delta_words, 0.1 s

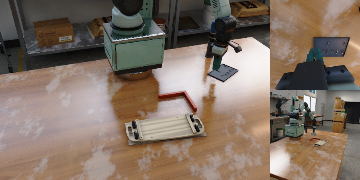R 408 720 1175, -1 100 0, 57 1 82, 9. Camera 1541, 0 59 81, 100 0 0

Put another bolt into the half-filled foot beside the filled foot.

R left 4 down 15 near 2 cw 7 open 1
